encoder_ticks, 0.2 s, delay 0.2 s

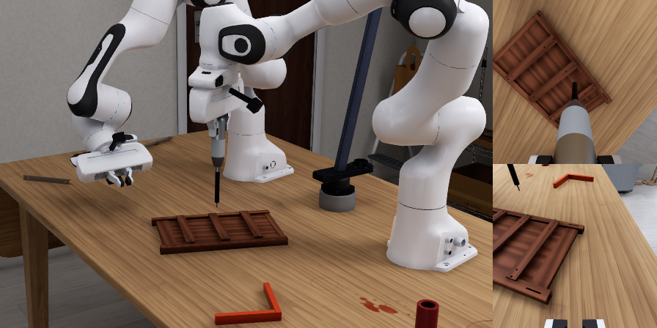R joints 17 25 -18 131 82 72 28, 539 -215 107, 0 89 -46, 100 -2 -3, 11. L joints -66 29 111 134 -32 61 4, 421 51 294, 1 0 -100, 87 49 1, 32. Camera 1359 1529 774, -54 -78 -31, -83 56 2
2237,2337,1849,3542,2985,2863,2362,11,1299,2373,3311,3575,1689,2741,2091,32

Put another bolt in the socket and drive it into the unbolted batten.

2231,2252,1772,3619,2829,2762,2406,11,1142,2464,3447,3743,1643,2724,2291,0
